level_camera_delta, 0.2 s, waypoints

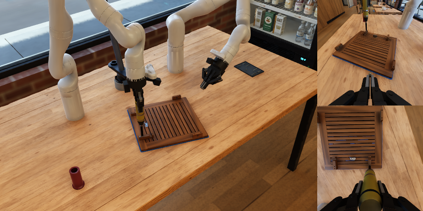R -111 806 1065, 1 100 -1, 24 -1 -97, 33. L 193 899 1339, -62 63 -47, -61 -2 79, 2. Camera 1770, -2 61 80, 100 4 0

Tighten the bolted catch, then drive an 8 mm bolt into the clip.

R499507501500500500490 L500500500500500500498
